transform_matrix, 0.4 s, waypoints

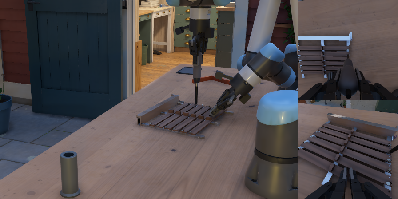R 307 1 39, 63 18 -76, 26 -97 -1, 6. L 412 -109 194, 0 1 -100, -14 -99 -1, 34. Camera 13 1418 513, 35 -89 -29, -93 -37 1
right matrix: 0.736 0.259 0.626 0.307 0.191 -0.966 0.176 0.001 0.650 -0.010 -0.760 0.039; gripper: 0.006
left matrix: 0.990 -0.143 0.000 0.412 -0.143 -0.990 0.006 -0.109 -0.001 -0.006 -1.000 0.194; gripper: 0.034

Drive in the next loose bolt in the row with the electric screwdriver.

right matrix: 0.738 0.260 0.622 0.308 0.192 -0.966 0.175 0.001 0.647 -0.009 -0.763 0.036; gripper: 0.008
left matrix: 0.990 -0.143 -0.005 0.411 -0.143 -0.990 0.007 -0.108 -0.006 -0.006 -1.000 0.196; gripper: 0.024
